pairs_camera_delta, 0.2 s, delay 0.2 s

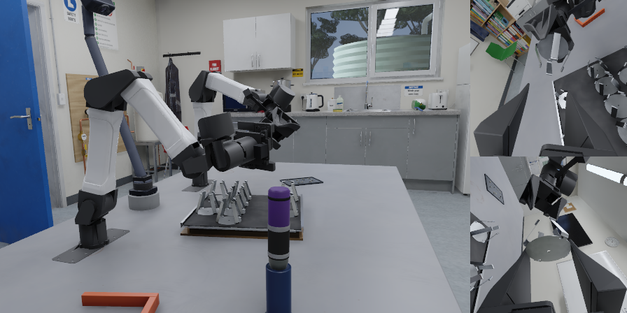R 55 -46 908, 63 -24 74, -6 -96 -26, 64. L 94 -73 1007, 1 55 -84, -63 65 42, 60. Camera 344, -3 -99 -16

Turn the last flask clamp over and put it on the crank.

R: position x=+0 y=+0 z=+0 rotation rx=+0.0 ry=+0.1 rz=+0.0 grip=-3 | L: position x=-15 y=+7 z=-23 rotation rx=+0.2 ry=+0.3 rz=+0.0
